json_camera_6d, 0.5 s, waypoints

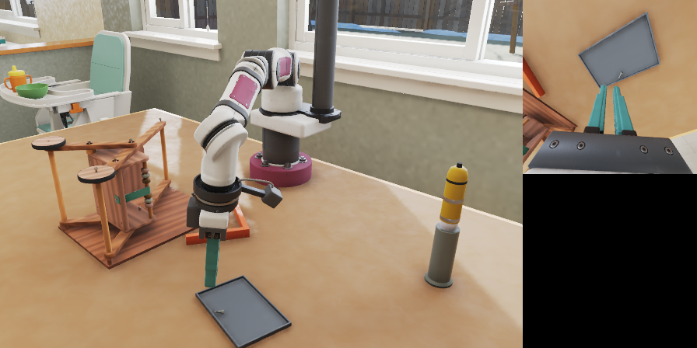R -80 162 725, -11 88 46, 0 47 -88, 11. Camera 1261, 0 -92 -40
{"arm": {"position": [-0.080, 0.162, 0.725], "rotation": [0.994, 0.097, 0.047, -0.004, 0.466, -0.885], "gripper": 0.011}}

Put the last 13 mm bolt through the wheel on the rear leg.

{"arm": {"position": [-0.058, 0.200, 0.717], "rotation": [0.968, 0.095, -0.232, -0.250, 0.374, -0.893], "gripper": 0.014}}
